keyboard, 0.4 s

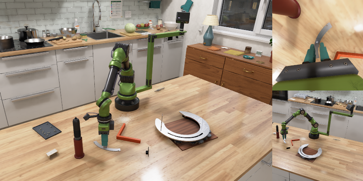R -135 704 904, -1 100 -1, -5 1 100, 19. Camera 747, 1 42 91, 100 -3 0

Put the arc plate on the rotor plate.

> f17 s1 i1
